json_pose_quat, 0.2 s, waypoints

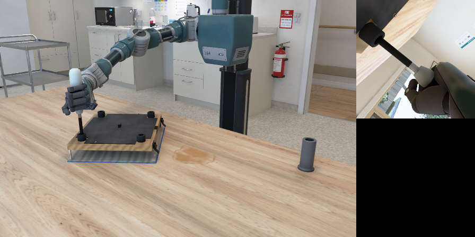R 883 42 184, 100 1 -10, -2 99 -14, 0, tips 35 64 102, 20 38 67, 6 37 67, -9 33 63, -22 32 59. Base. Camera 1328 962 472, -68 -66 -32, -69 72 -1
{"arm": {"position": [0.883, 0.042, 0.184], "rotation": [0.670, -0.056, 0.739, -0.045], "gripper": 0.000, "thumb": [0.035, 0.064, 0.102], "index": [0.020, 0.038, 0.067], "middle": [0.006, 0.037, 0.067], "ring": [-0.009, 0.033, 0.063], "little": [-0.022, 0.032, 0.059]}, "base": [0.000, 0.000, 0.000]}

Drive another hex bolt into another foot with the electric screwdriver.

{"arm": {"position": [0.884, 0.040, 0.183], "rotation": [0.669, -0.055, 0.740, -0.045], "thumb": [0.034, 0.065, 0.102], "index": [0.021, 0.046, 0.057], "middle": [0.005, 0.045, 0.061], "ring": [-0.010, 0.042, 0.056], "little": [-0.021, 0.041, 0.050]}}
